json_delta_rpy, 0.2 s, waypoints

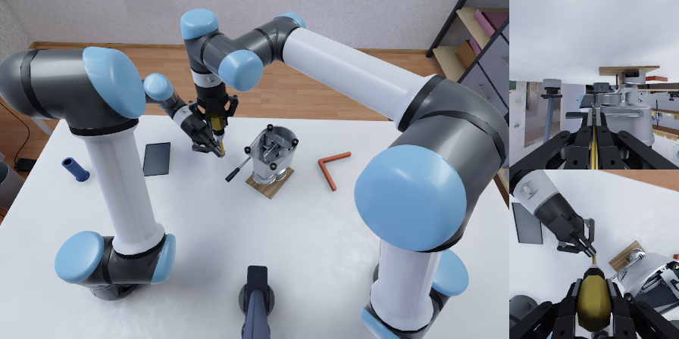R 439 130 269, -2 -1 -100, 21 -98 1, 34. L 453 146 102, -62 -73 -31, 76 -65 0, 2. Camera -91 2 850, 53 2 -85, 3 -100 0

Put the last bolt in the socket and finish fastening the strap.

{"right": {"position": {"x": 0.0, "y": -1.1, "z": 1.0}, "rotation": {"roll": 0.0, "pitch": -0.3, "yaw": -8.4}, "grip": 0.29}, "left": {"position": {"x": 0.1, "y": -0.2, "z": -0.3}, "rotation": {"roll": 0.3, "pitch": -0.1, "yaw": -0.2}, "grip": 0.00}}
